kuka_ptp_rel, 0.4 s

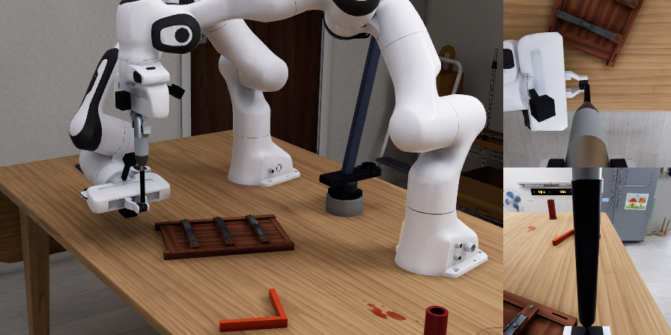R joints 2 38 12 117 93 69 25, 580 -54 109, -1 99 -17, 100 0 0, 2. L joints -94 -35 119 93 32 72 19, 580 -42 308, -2 0 -100, 0 100 0, 32. Camera 1359 1529 774, -54 -78 -31, -83 56 2

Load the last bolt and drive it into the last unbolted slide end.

R: GRIP(0.0)
L: PTP_REL {A1 -0.30, A2 0.05, A3 0.48, A4 0.06, A5 -0.25, A6 -0.23, A7 -2.61}
L: GRIP(0.0)
